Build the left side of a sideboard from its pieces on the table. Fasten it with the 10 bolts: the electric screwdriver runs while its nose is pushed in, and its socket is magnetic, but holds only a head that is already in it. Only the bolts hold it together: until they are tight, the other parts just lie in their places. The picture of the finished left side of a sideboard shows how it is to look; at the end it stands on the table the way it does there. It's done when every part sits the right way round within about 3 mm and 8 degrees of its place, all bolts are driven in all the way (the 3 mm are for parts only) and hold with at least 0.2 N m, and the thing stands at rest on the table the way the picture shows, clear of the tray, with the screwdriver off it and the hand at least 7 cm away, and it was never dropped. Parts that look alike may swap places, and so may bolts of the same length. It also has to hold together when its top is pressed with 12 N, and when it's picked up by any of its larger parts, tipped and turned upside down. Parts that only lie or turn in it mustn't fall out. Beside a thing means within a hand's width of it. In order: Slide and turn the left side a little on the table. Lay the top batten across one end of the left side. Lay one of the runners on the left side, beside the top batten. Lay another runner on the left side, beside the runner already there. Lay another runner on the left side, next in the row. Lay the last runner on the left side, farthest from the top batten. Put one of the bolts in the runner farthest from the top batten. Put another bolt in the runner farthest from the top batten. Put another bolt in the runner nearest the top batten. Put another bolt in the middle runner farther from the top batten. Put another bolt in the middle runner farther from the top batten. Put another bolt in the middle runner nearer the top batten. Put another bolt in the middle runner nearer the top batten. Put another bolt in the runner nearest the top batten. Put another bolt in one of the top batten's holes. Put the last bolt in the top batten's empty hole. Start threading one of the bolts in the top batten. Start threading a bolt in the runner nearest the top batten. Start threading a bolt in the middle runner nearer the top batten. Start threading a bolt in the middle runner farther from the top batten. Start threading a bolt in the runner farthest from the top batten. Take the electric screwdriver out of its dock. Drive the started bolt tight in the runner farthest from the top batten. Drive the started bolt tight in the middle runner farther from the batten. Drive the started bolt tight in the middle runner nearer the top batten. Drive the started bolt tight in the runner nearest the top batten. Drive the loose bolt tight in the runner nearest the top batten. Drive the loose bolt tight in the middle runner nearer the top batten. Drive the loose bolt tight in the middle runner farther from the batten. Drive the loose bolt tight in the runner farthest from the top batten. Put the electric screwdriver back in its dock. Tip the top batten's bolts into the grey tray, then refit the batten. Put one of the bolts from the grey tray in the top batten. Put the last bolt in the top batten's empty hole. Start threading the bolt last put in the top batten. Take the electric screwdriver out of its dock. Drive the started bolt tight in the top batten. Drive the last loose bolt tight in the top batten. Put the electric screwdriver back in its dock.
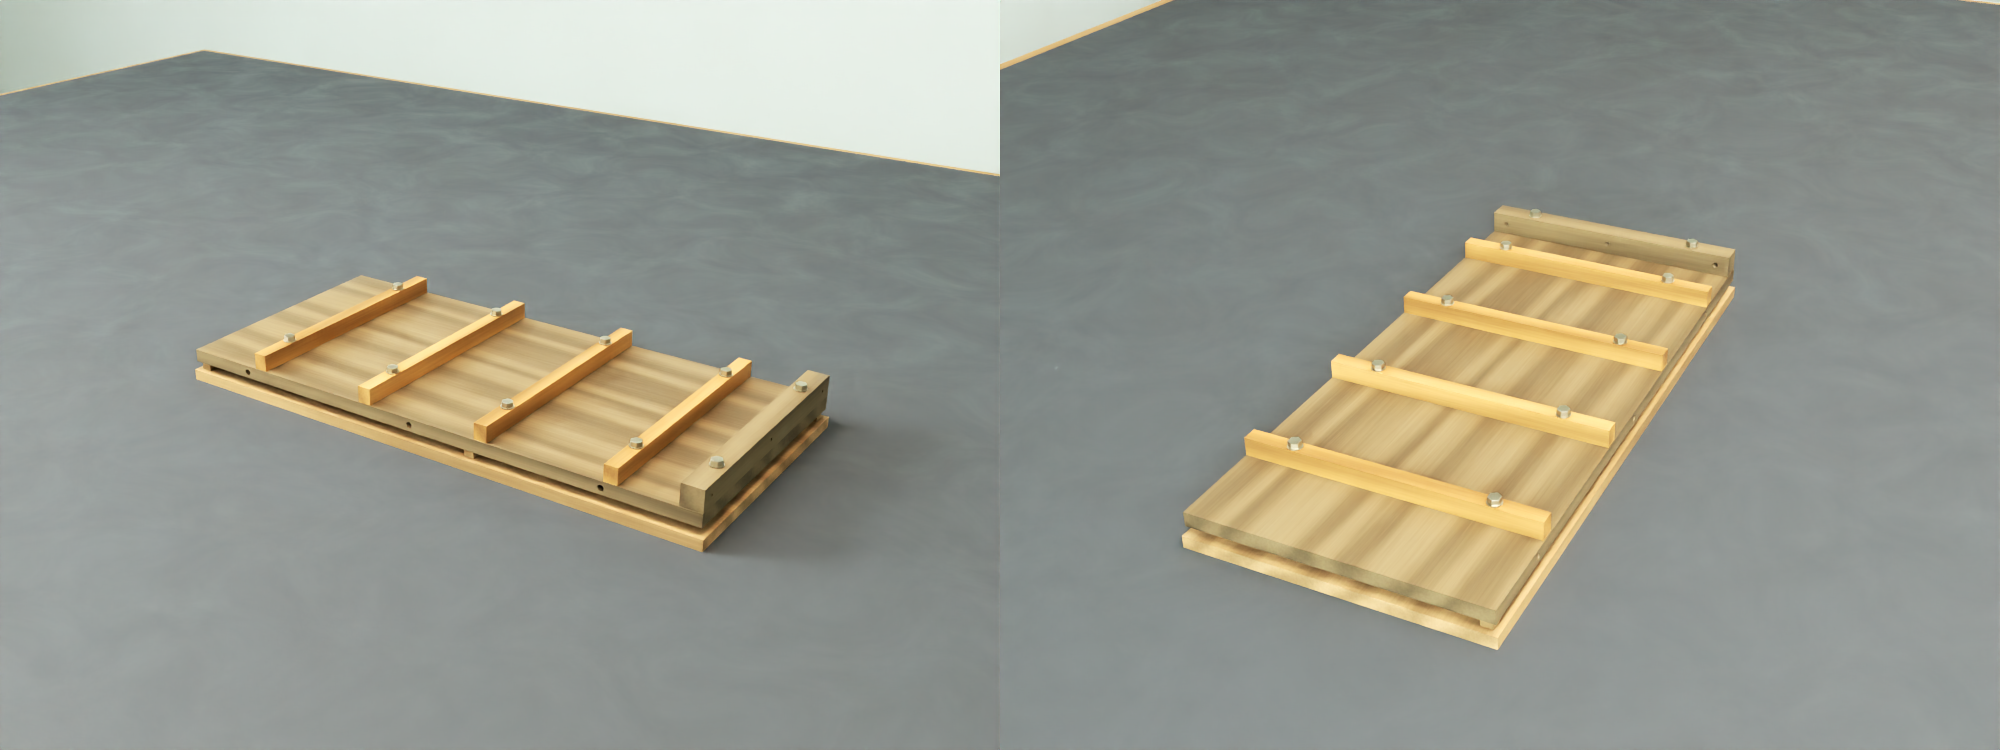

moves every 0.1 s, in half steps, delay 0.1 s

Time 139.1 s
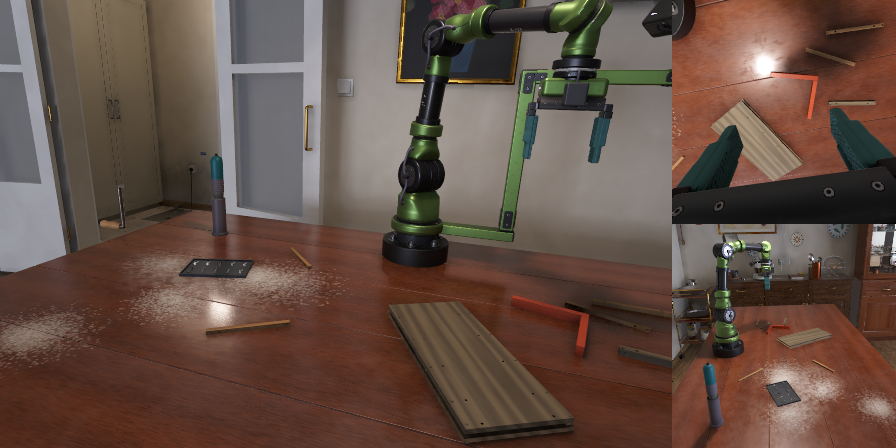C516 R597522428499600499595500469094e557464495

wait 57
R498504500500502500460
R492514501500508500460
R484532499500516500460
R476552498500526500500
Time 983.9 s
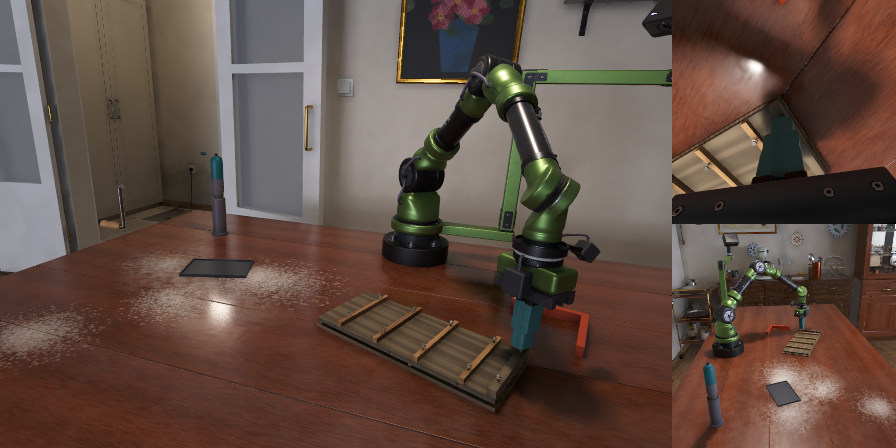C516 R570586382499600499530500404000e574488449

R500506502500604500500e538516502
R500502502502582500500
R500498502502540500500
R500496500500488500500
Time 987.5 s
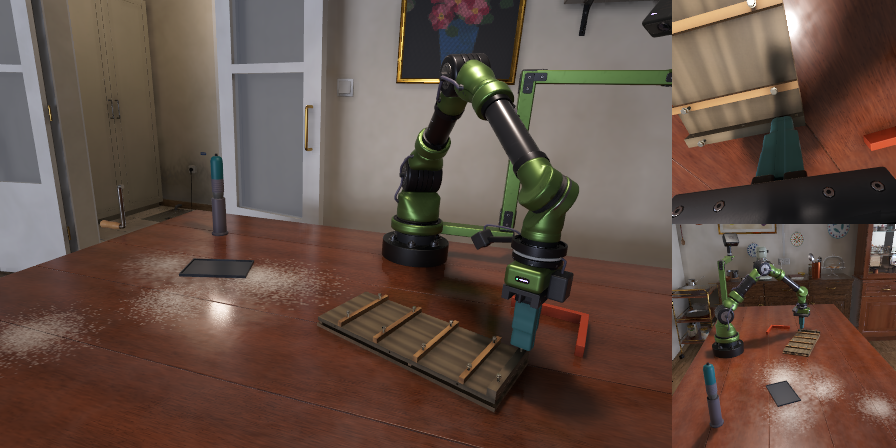C516 R570586382500600499580500560000e560486447

R500506500500602500500
R500506500500604500500
R498506502502604500500
R498506502502602500500
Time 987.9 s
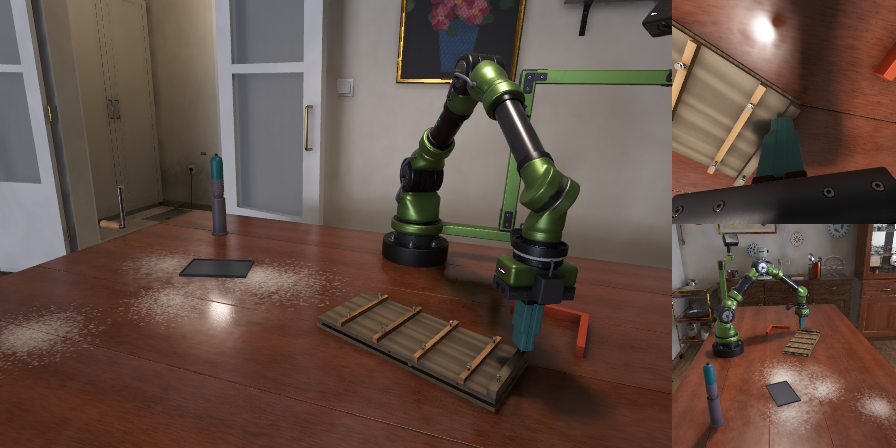C516 R570586382500600499599500487000e565487448

R498506502500602500500
R498506502500602500500
R498506502500604500500
R500506502502604500500
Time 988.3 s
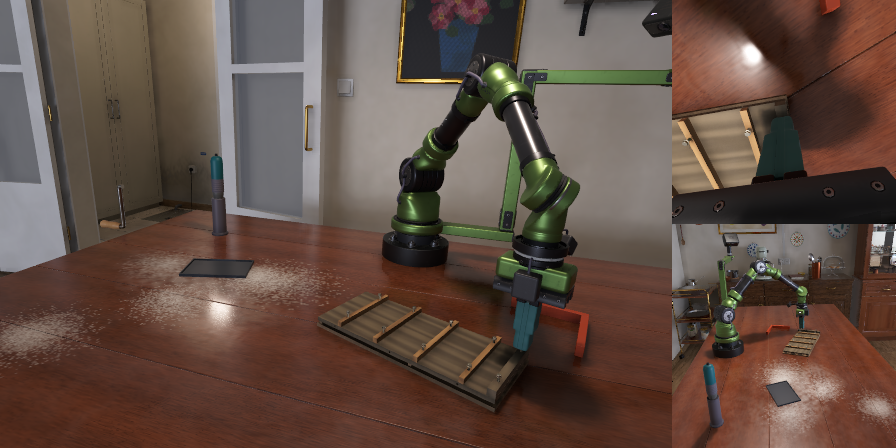C516 R570586382500600499562500422000e571488449

R500506502502602500500
R500506502500602502500
R497506504500604502500
R497504504502580500500
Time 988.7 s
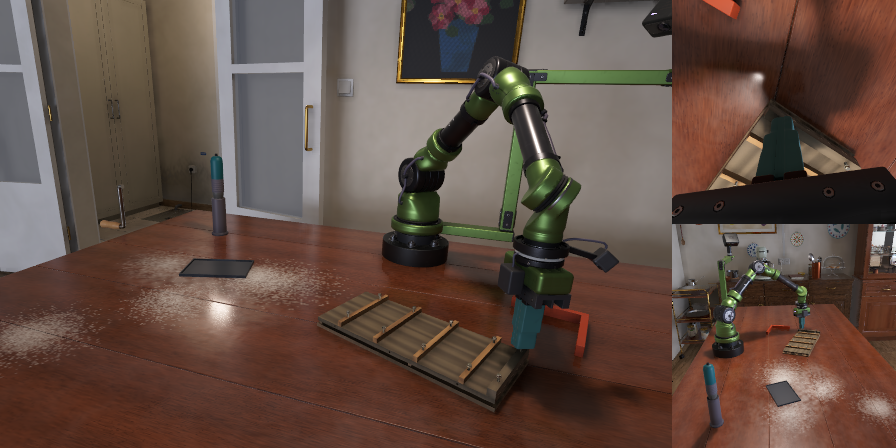C516 R570586382499600499491499400000e578490449

R500502502502538500500
R500498500500512500530
R500492500
R500490500
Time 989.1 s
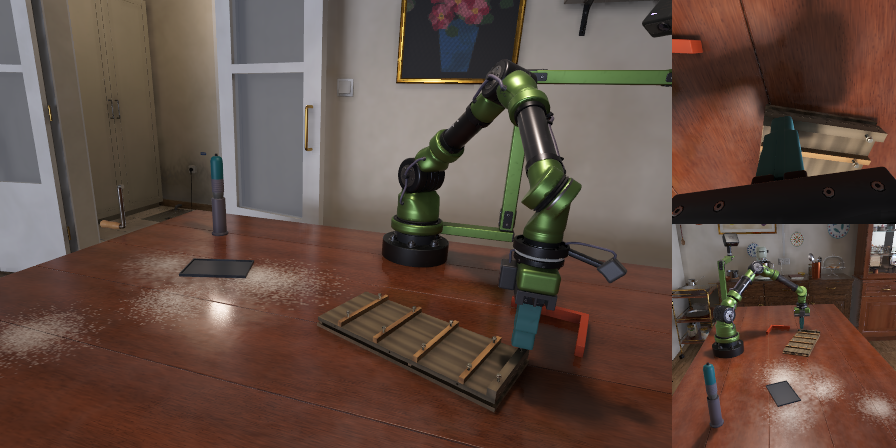C516 R570585382499600500464500407000e579490450

hold
hold
hold
hold
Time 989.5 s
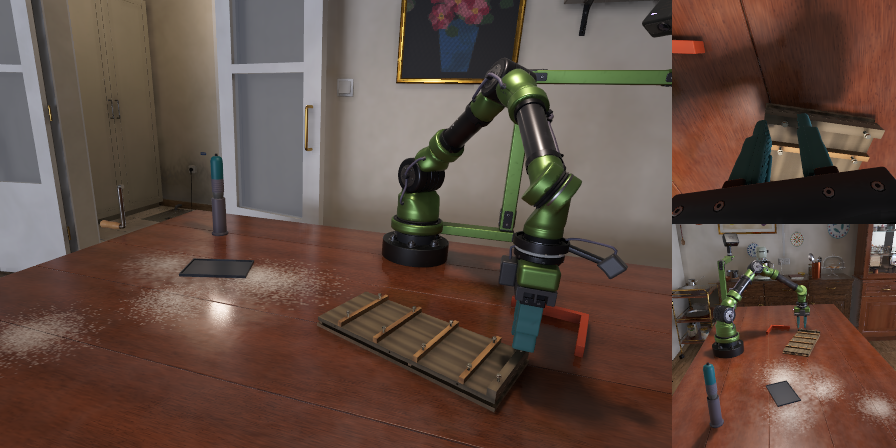C516 R570584382499600500464500407030e579490450

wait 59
R500500500500494500500
R498498502500484500500
R495496503500464500500
R495498505500440500500
R493498505500422500500
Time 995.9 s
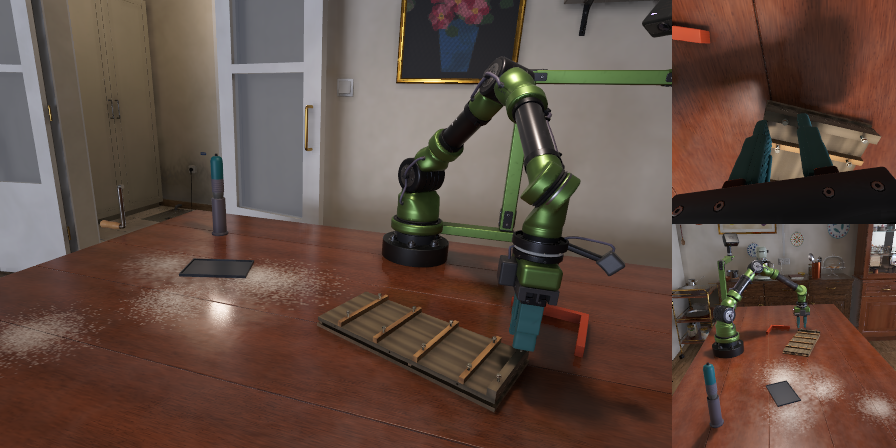C516 R570584383499600500484500401030e576488450

R491500507500412500500
R491500509500406500500
R491500507500404500500
R491498507500406500500
